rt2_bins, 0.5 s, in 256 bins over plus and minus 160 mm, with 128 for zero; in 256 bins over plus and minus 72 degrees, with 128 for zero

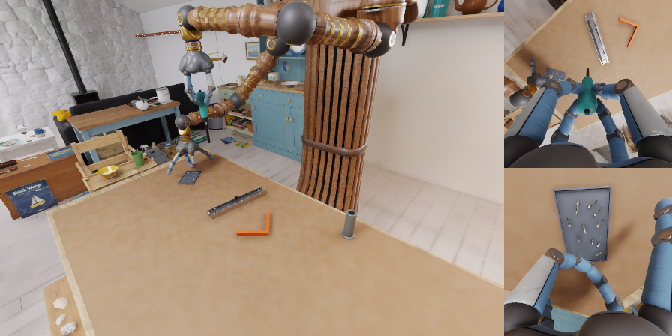R 546 -555 47, -1 -5 -100, -17 -98 5, 0, tips 0 -7 162, 139 0 163, 0 8 163, -139 0 163. L 606 -217 505, 0 0 -100, -19 98 0, 29, tips 0 22 178, 24 -1 178, 1 -27 178, -25 0 178. Base. Camera 1161 658 737, -59 -65 -49, -71 70 -7

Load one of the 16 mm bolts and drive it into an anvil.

0 128 128 132 128 128 128 255 128 128 128 129 128 127 128 128 128 126 128 127 128 128 128 128 128 128 236 129 128 128 128 128 128 127 129 128 128 128 128 128 128 128
